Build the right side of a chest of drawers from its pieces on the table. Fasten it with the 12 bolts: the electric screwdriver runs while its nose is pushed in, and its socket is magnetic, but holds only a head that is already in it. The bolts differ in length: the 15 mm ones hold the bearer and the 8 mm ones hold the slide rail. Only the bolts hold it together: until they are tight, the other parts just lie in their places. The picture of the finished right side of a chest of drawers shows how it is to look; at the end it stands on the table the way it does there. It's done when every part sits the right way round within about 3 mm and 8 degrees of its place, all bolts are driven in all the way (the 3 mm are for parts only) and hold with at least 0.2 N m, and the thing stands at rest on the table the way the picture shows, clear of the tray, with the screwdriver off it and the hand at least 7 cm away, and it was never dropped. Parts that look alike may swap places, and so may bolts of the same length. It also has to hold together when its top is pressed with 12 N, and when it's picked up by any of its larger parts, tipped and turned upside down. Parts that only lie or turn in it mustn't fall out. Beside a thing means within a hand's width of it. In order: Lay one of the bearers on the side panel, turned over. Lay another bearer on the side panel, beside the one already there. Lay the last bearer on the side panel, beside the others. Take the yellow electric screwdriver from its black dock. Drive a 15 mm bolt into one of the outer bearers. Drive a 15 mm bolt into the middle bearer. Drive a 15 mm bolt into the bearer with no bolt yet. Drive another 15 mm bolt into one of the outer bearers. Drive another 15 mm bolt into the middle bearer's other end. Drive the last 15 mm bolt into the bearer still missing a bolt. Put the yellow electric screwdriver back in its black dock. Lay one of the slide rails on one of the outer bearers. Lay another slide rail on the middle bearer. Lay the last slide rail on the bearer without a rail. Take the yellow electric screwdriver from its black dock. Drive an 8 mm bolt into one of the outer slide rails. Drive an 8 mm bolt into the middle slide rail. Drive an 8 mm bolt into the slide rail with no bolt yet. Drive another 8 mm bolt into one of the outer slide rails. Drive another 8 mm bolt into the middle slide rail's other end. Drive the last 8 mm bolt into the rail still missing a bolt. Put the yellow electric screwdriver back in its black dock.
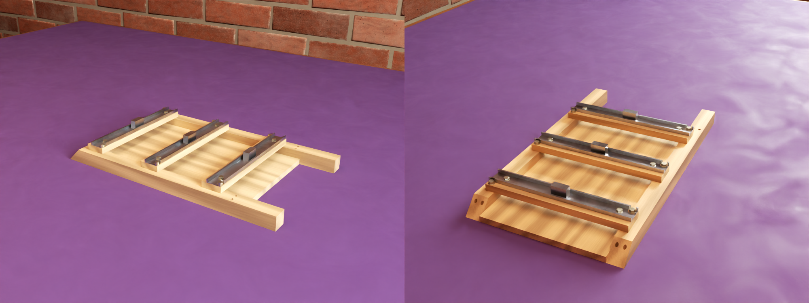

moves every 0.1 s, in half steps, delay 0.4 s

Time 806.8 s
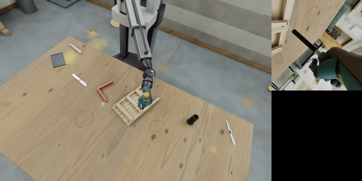C557 R521695348427509432568516429000t536565602i519531573m505528574r491526568l480527568e533676425

R498502500
R498502500r500501490
hold
Rl503501485
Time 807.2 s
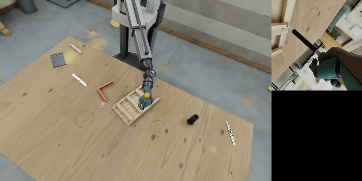C557 R521696348427509432568516429000t536565602i519531574m505528574r491526568l480527568e533676425

Ri501499495
hold
hold
hold
hold
